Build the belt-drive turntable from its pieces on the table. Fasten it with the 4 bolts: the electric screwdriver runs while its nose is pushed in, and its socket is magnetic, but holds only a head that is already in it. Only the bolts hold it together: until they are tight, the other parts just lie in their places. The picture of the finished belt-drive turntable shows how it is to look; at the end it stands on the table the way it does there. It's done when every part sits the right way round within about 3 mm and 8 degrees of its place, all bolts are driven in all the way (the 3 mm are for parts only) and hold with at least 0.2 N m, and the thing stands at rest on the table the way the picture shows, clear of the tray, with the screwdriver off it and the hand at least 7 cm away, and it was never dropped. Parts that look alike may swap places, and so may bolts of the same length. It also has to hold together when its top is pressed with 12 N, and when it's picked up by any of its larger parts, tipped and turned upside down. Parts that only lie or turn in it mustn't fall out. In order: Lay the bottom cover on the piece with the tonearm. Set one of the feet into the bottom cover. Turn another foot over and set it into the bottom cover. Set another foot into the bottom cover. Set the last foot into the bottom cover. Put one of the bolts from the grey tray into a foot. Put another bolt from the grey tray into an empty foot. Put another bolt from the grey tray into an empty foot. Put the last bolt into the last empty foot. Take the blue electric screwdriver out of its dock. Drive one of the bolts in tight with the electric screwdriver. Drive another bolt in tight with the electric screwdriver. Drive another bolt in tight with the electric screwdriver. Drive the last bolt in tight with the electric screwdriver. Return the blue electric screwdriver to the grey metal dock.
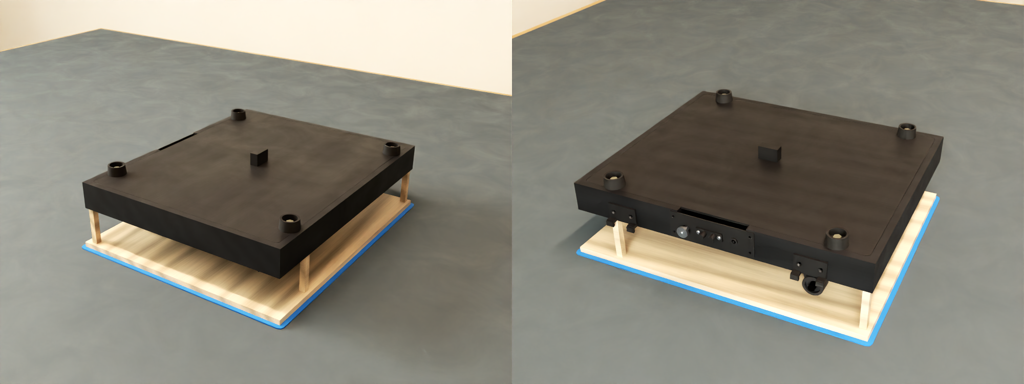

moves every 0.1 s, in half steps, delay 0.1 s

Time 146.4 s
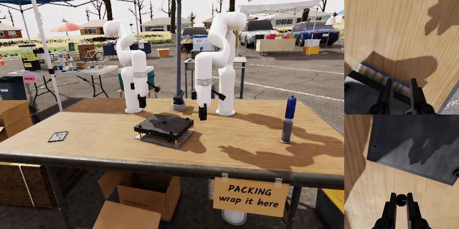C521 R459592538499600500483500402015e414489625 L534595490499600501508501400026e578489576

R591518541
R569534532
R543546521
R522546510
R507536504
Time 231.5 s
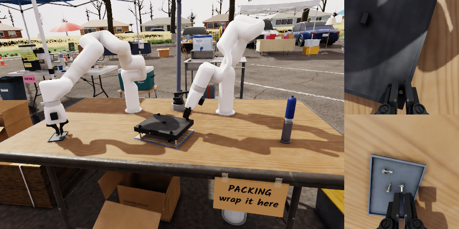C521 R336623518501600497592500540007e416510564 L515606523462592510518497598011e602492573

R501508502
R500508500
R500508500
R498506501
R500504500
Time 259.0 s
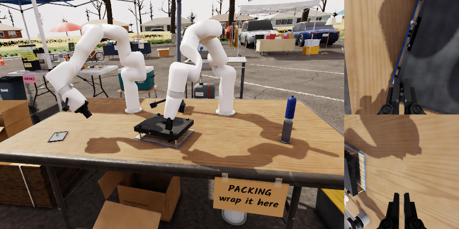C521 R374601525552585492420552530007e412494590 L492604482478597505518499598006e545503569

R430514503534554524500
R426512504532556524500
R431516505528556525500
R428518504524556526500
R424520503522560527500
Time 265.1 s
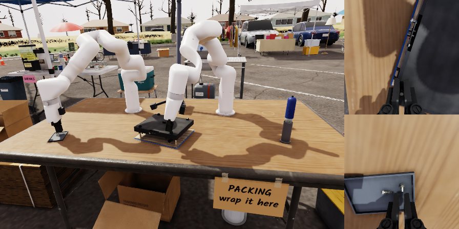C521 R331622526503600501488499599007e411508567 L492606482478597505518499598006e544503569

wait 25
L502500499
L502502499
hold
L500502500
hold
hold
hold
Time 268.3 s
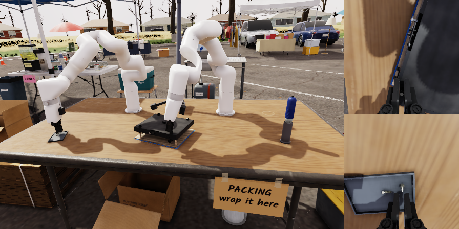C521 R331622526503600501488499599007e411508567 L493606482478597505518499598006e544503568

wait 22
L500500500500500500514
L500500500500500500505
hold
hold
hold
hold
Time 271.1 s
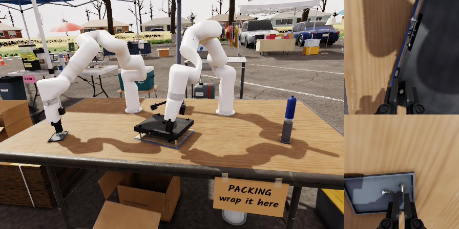C521 R331622526503600501488499599007e411508567 L493606482478597505518499598011e544503568

hold
hold
hold
hold
hold
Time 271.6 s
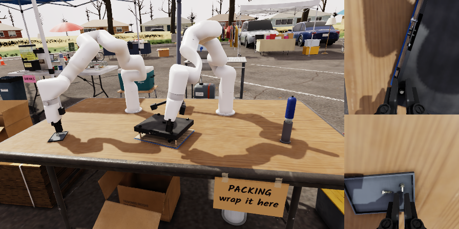C521 R331622526503600501488499599007e411508567 L493606482478597505518499598011e544503568

hold
hold
hold
hold
hold
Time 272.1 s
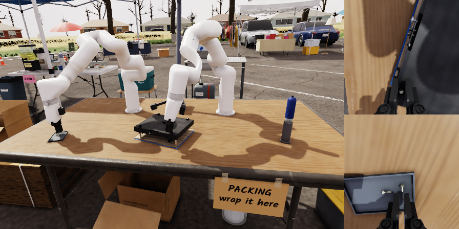C521 R331622526503600501488499599007e411508567 L493606482478597505518499598011e544503568

hold
hold
hold
hold
hold
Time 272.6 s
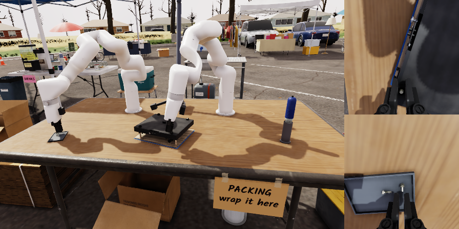C521 R331622526503600501488499599007e411508567 L493606482478597505518499598011e544503568

hold
hold
hold
hold
hold
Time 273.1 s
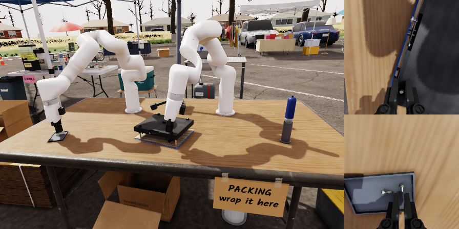C521 R331622526503600501488499599007e411508567 L493606482478597505518499598011e544503568

hold
hold
hold
hold
hold
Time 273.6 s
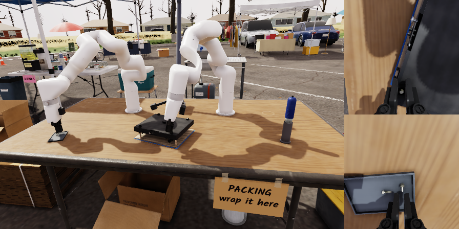C521 R331622526503600501488499599007e411508567 L493606482478597505518499598011e544503568

hold
hold
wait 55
R500502500
R501504502498496501500
R501508504
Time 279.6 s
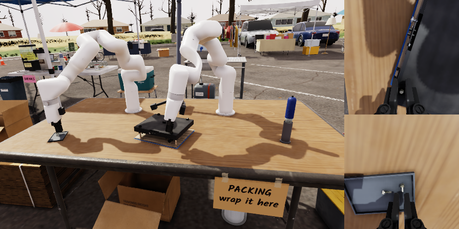C521 R331622526503600501487500599007e411508567 L493606482478597505518499598011e544503568

R499508504498498501500
R500510500
R500510500
R502508499
R500504500
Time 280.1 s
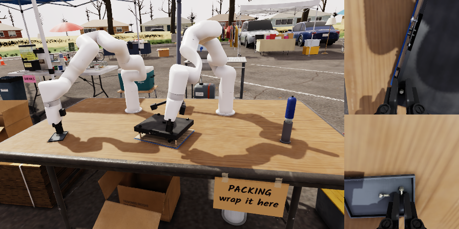C521 R331625526503600500486501599007e410509567 L493606482478597505518499598011e544503568

R500504500
R500504500
hold
R500504500
R500504500
R500500500
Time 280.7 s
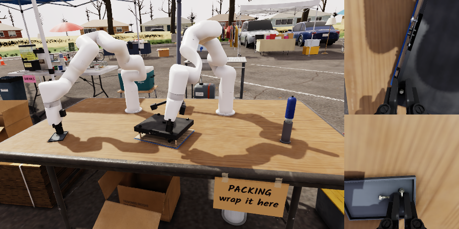C521 R331625526503600500486501599007e410509566 L493606482478597505518499598011e544503568

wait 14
R500502500
R500502500500500500493
hold
hold
hold
R500502500
hold
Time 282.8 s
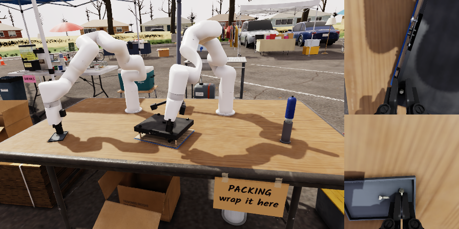C521 R331626527503600500486501599002e410509566 L493606482478597505518499598011e544503568

hold
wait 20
R500492500 L500490500
R502480501499498498500 L500478500500500500503
R513460501499494498500 L497456503
R531448500498488494500 L493438512
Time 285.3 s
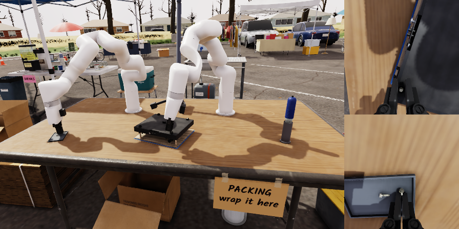C521 R332623527503600500485501599002e411507569 L493603482478597505518499598013e546502570

R559448494496472487500 L480426533
R578452497492454479500 L466424555
R586462496489442474500 L456436571499500498500
R580470496484440473500 L452446572
R580476496480442472500 L447460577501500498500
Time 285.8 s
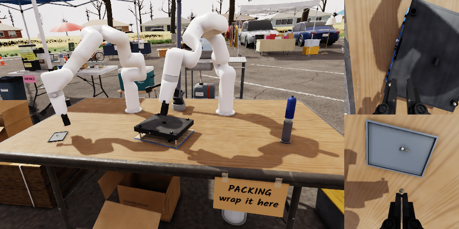C521 R349610526520598497451513586002e413497582 L485585495478597504518500598014e557494577

R582478496478442473500 L439466580
R586480496473440472500 L431478580
R584480497470444473500 L426490571499500498500
R584480497468446474500 L428504556e462514521
R584480495464446477500 L432514540
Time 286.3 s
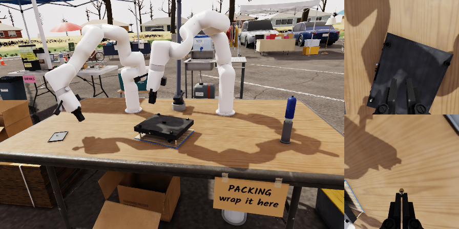C521 R372605525546589492422545543002e412494591 L467579515479598504517500598014e555495583

R580482496462448477500 L457516516
R580480498458448477500 L471512506
R584482497456450475500 L486508502
R581484494454456478500
R585486493450456477500
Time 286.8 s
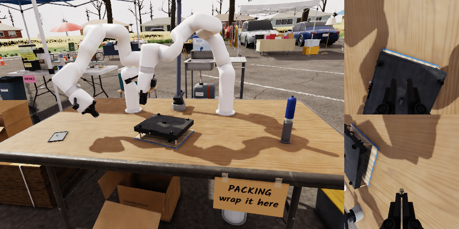C521 R394600524568573488427566483002e412492594 L458582519480598504518500598014e549497584

R581486494450460479500
R584490495448462479500
R584490495445466480500
R582490497442468479500
R582488497440470480500
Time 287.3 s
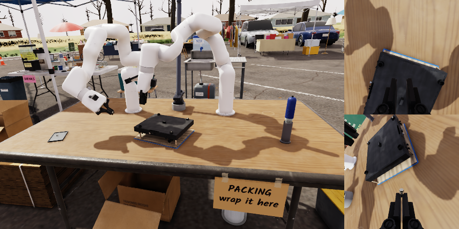C521 R417596523584552486454555430002e413493593 L458582518479598504518500598014e549497584

R582490497441474481500
R582490496439478482500
R594490494439480482500
R597490491448486484500
R597492491463490488500
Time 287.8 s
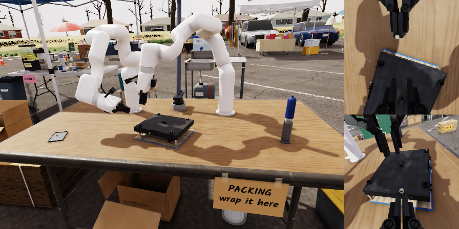C521 R440593521595527484480513403002e414494589 L458582518479598504518500598014e549497584

R585494491479496493500
R560496491
R540498495
R515500496
hold
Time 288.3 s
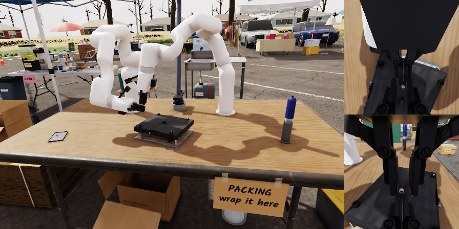C521 R457592519597521484484500401002e418494589 L458582518479598504518500598014e549497584

hold
hold
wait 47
L499502502
L499506504
L502512506
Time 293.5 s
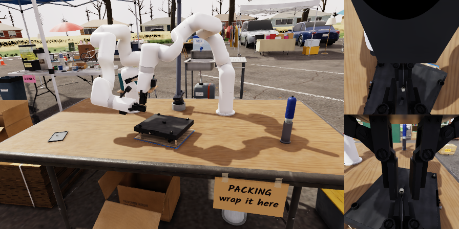C521 R458592519596521484483501401002e418494589 L458582519479598504517500598014e549497584

L503512503
L501510502
L500506500
L500506500
hold
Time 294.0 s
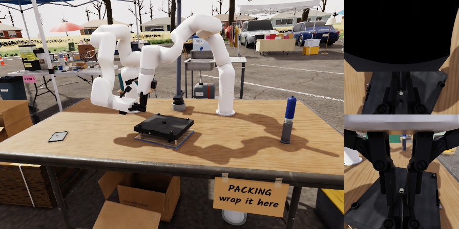C521 R458592519596521484483501401002e418494589 L458584519479598504518500598014e549497584

hold
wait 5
L500500500500500500486
hold
hold
hold
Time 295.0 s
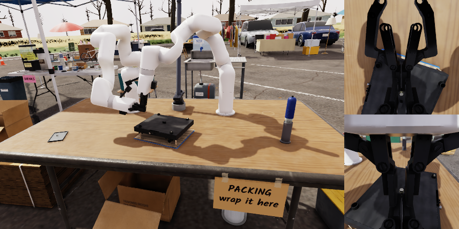C521 R458592519596521484483501401002e418494589 L458585519479598504518500598006e549497584

hold
hold
hold
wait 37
R500500500500500500514
R500500500500500500506
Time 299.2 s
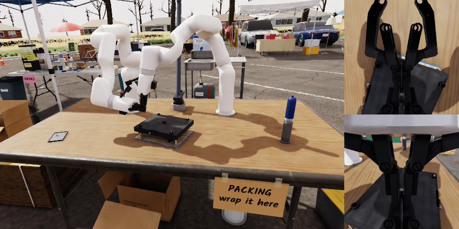C521 R458592519596521484483501401002e418494589 L458585519479598504518500598006e549497584

hold
hold
hold
R490502501
R478502504e503502495
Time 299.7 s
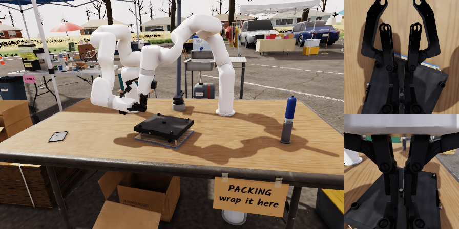C521 R457593519596521484484501401012e417494589 L458585519479598504518500598006e549497584

R458504506
R449504510
R444504509
R460502507
R476502503
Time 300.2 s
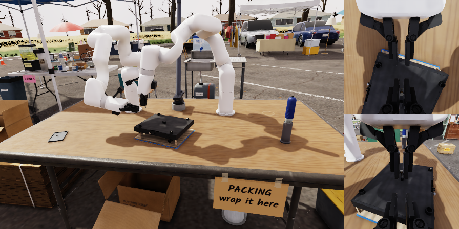C521 R445593521596521484483501401012e415495587 L458585519479598504518500598006e549497584

hold
hold
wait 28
R498500501500500500503
R490502503500500500503 L506502507
R480502504500500500503 L511504516
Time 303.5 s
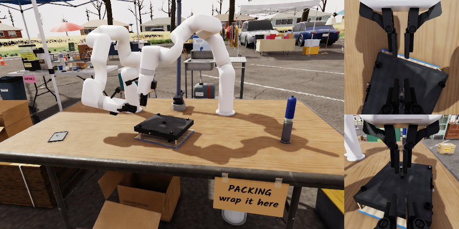C521 R444594522597521484483501401012e415495586 L458585519479598504518500598006e550497584

R458500506503502503503 L519508532
R438500507508502508496 L528514548
R416502503521504515500 L537522564
R405508502533506522500 L540528576
R396510500542512530500 L541536578502500499500
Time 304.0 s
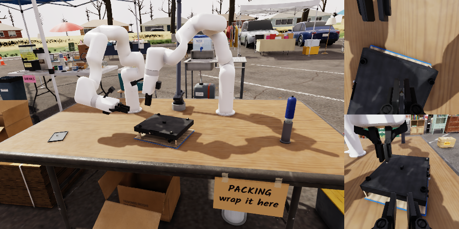C521 R428594523594530484480510402011e412495588 L465588531479598504517500598005e562492585

R397512502545516533500 L539542572
R396512500545518535500 L530548554
R392514501544522537500 L516552533
R394514501542524538500 L508544514
R391514498540526539500 L504530505
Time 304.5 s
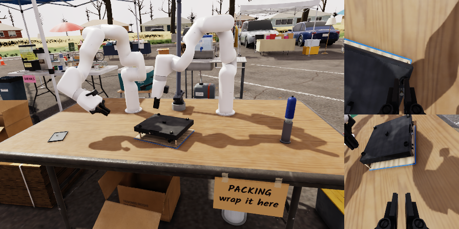C521 R400598523577563488457537418011e411494591 L473601546480598505518499598006e566491585

R393514497538530539500 L500514500
R394514499536532540500
R396516500532534539500 L499500498
R398518500530534539500e507508479
R394520501526538540500
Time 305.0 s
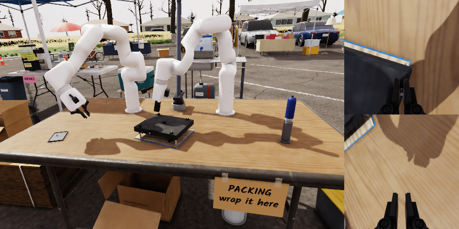C521 R371601523548588494423539449011e411495588 L473603546479598505518499598005e565491586

R394522499525538543500
R392526501521540544500
R401530497516538541500
R402538501512534536500
R408546499509528531500e498538440
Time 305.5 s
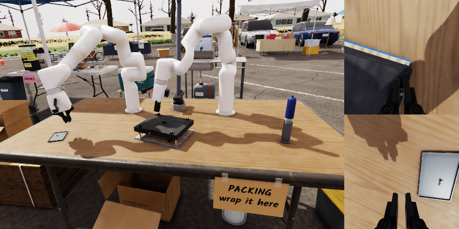C521 R343608524512599502402512487011e411500578 L473603546479598505518499598005e565491586

R432556501504518520500
R463558500501508510500
R484550501
R498534499
R500518500
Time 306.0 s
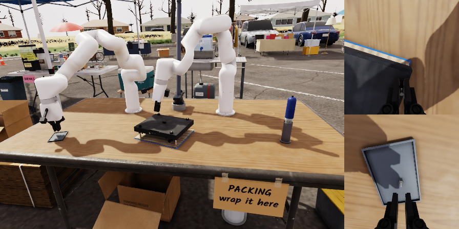C521 R330621523500600504400500498011e408508569 L473603546479598505518499598006e565491586

hold
hold
R502502499
hold
hold
hold
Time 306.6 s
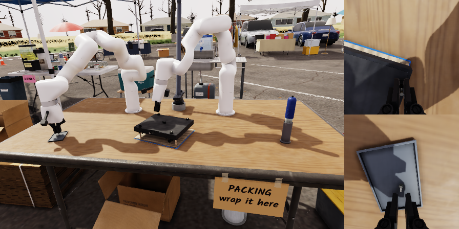C521 R330622523500600504400500498011e408508568 L473603546479598505518499598006e565491586

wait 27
L498504501
L496508501
L496508501
L498506501
L500506500
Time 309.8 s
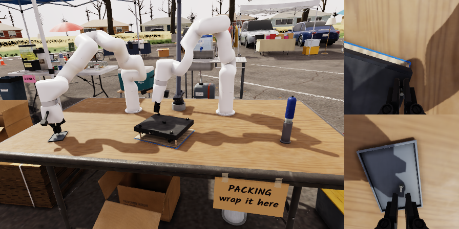C521 R330622523500600504400500498011e408508568 L472605546479598505518499598005e563491586

hold
L502504499
hold
L500504500
hold
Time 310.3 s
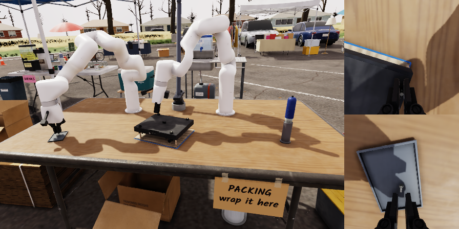C521 R330622523500600504400500498011e408508568 L473606546479598505517499598006e563492586

hold
hold
hold
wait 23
L499500498
hold
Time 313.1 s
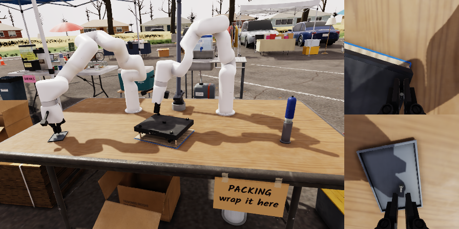C521 R330622523500600504400500498011e408508568 L473606546479598505518499598006e562492586

L500502500
hold
L500504500
L500504500
hold
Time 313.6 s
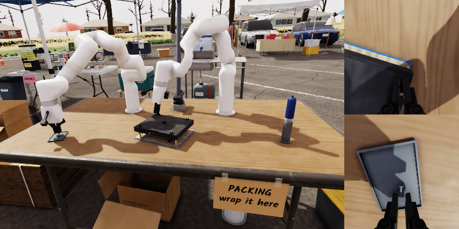C521 R330622523500600504400500498011e408508568 L472607546480598505518499598006e562492587

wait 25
L500500500500500500514
L500498500500500500505
hold
hold
hold
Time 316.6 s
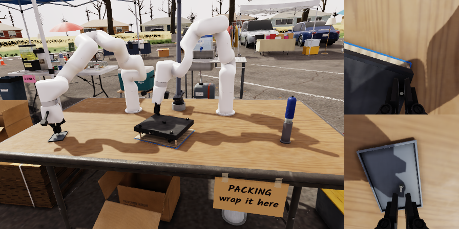C521 R330622523500600504400500498011e408508568 L473607546479598505518499598011e562492587

hold
hold
hold
hold
hold
